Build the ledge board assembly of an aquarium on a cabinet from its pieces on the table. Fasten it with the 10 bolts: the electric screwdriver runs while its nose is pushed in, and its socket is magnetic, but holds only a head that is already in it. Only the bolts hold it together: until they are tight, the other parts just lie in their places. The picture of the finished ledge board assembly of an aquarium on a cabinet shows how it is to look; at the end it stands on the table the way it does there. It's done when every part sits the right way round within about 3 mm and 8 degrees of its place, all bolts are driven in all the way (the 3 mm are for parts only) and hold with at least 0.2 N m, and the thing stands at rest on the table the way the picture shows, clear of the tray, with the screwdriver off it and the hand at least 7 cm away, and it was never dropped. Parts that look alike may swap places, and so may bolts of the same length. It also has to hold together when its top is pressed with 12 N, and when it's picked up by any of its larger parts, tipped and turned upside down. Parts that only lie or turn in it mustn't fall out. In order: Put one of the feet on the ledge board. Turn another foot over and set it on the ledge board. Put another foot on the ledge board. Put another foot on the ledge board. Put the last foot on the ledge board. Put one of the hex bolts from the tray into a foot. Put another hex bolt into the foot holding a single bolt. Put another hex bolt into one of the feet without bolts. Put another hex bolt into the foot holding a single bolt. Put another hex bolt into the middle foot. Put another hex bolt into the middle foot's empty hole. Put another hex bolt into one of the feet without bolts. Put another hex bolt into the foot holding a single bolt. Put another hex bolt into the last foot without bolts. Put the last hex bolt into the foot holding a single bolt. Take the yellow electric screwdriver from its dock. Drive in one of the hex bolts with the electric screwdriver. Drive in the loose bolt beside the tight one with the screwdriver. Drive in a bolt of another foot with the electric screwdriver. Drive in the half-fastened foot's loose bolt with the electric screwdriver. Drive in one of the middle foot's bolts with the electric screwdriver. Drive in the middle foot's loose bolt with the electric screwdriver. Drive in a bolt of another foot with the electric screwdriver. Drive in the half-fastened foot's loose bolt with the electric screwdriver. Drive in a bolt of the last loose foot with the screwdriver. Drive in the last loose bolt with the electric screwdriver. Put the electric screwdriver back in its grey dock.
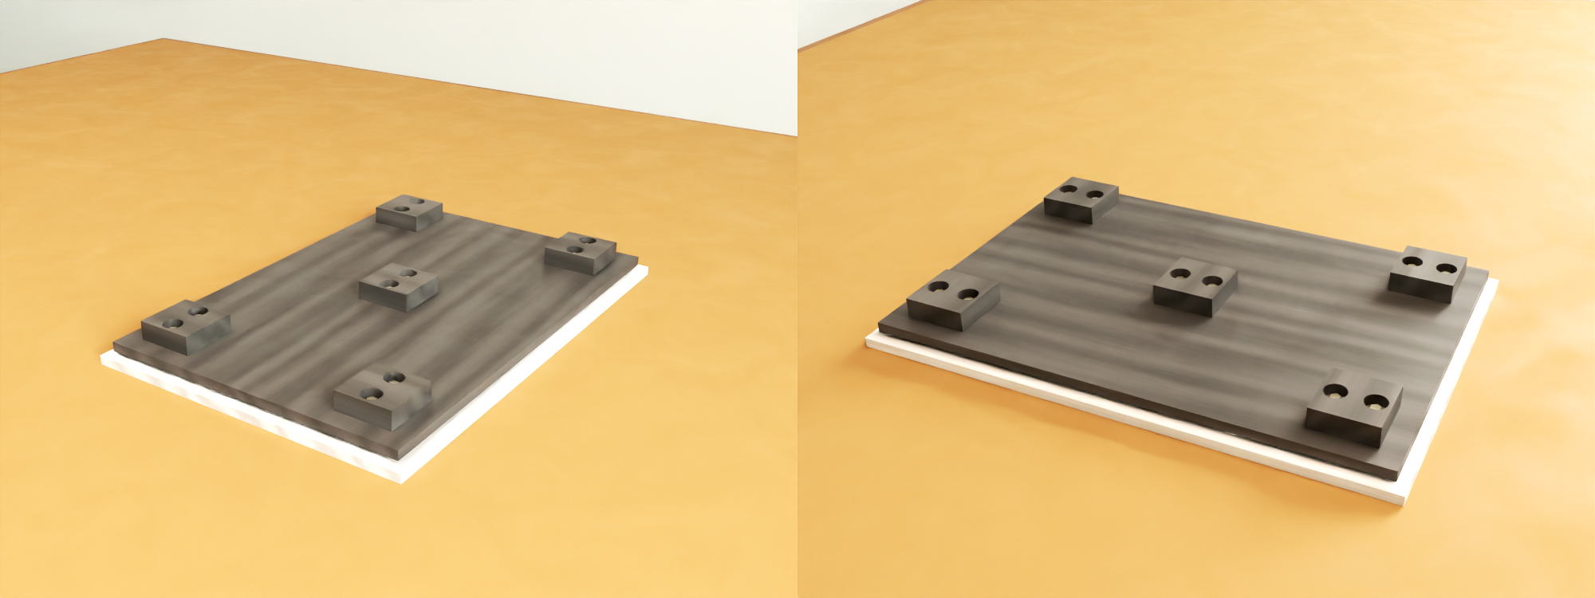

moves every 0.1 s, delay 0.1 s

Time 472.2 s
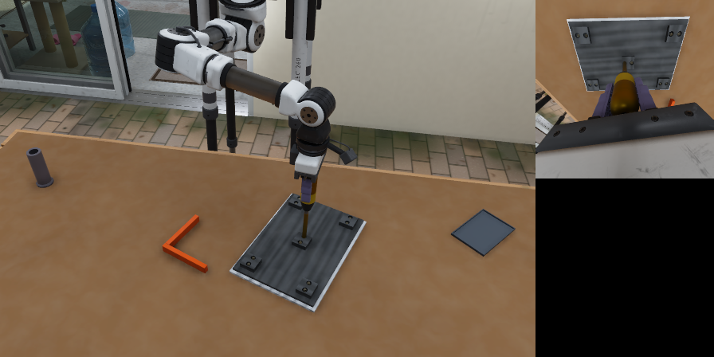C540 R525682452500600500471500404035e448617501

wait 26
R500497500
R500495500
R499493498
R498494495
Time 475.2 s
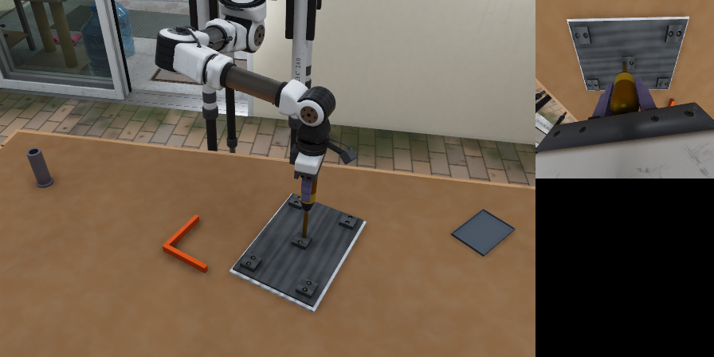C540 R525681452500600500471500404035e448616501

R495496491
R494498489
R495500491
R498501495
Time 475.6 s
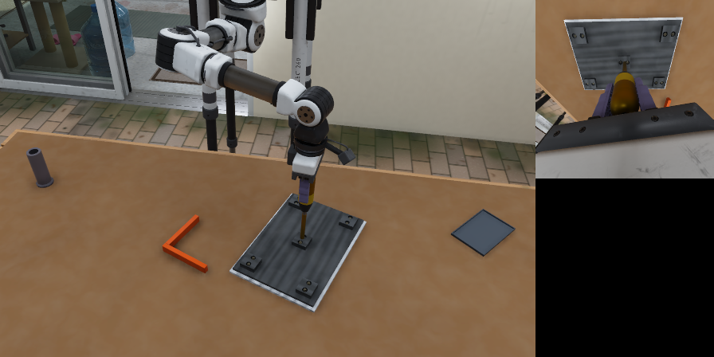C540 R523680449500600500471500404035e449616501

R499501498
R500501500
hold
R500500501
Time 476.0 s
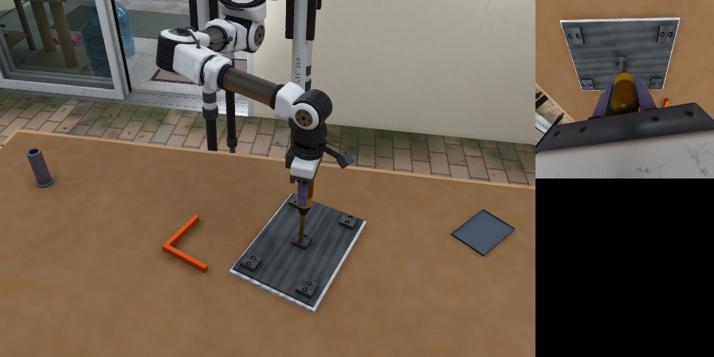C540 R522680448500600500471500404035e449617500

R500501501
R500501500
R500502500
R500502500
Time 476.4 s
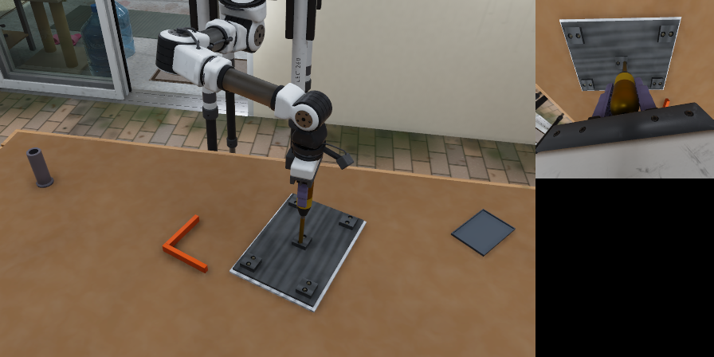C540 R522681448500600500471500404035e449617500

R500503500
R500504500
R500506500500500499500
R500507500
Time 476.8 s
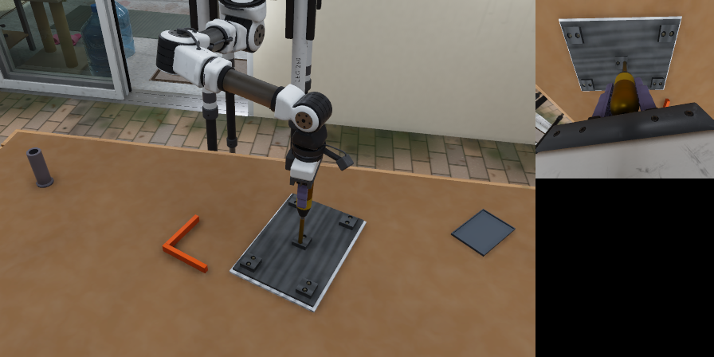C540 R522682448500600500471500404035e449618500

R500506500
R501506500
hold
hold
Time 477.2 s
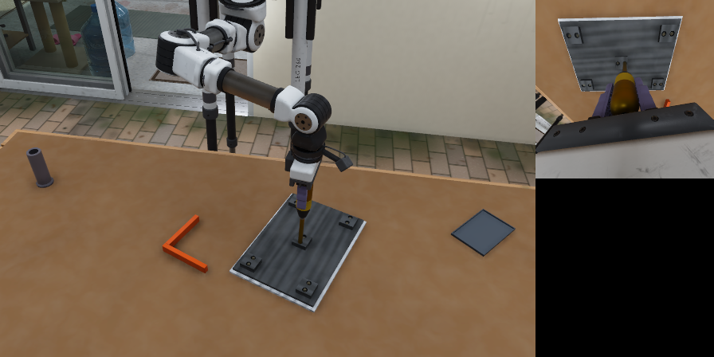C540 R522683448500600500471500404035e449618500

hold
R500505500
hold
hold
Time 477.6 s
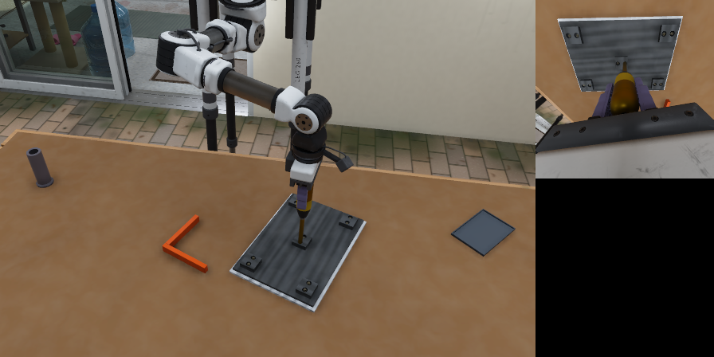C540 R522683448500600500471500404035e449618500

hold
hold
hold
hold
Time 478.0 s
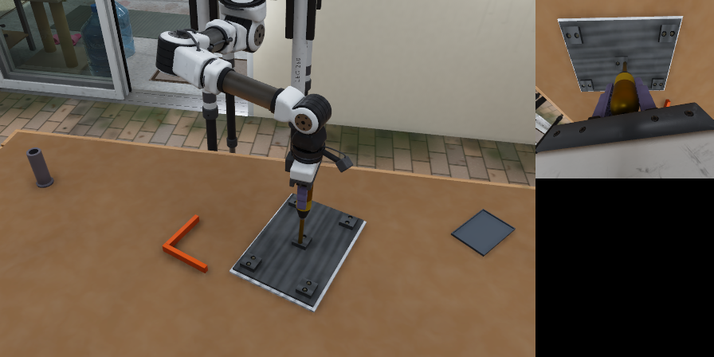C540 R522683448500600500471500404035e449618500

R500505500
R500506500
hold
hold
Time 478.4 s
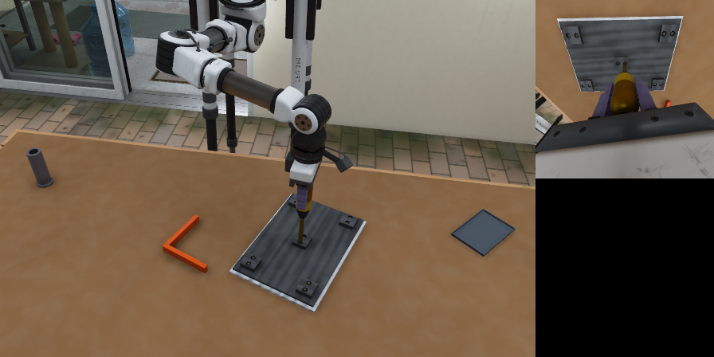C540 R522683448500600500471500404035e449618500

hold
hold
hold
R500505500
